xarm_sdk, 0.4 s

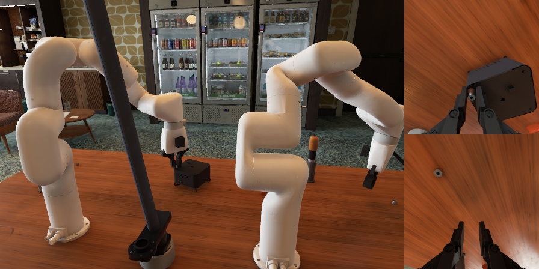R 408 -669 89, -9 17 -98, -87 46 16, 26. L 399 62 113, 0 0 -100, 71 -70 0, 17. Camera -569 -264 582, 92 20 -33, 21 -98 -2
right.set_servo_cartesian([408.3, -669.1, 89.0, 170.6, 6.1, -118.7])
right.set_gripper_position(249)
left.set_servo_cartesian([399.4, 62.4, 113.4, -179.9, 0.0, 45.5])
left.set_gripper_position(158)

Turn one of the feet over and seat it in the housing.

right.set_servo_cartesian([411.4, -746.0, 65.0, 178.2, 1.0, -119.6])
left.set_servo_cartesian([399.4, 62.6, 113.8, -179.9, 0.0, 45.5])
left.set_gripper_position(67)
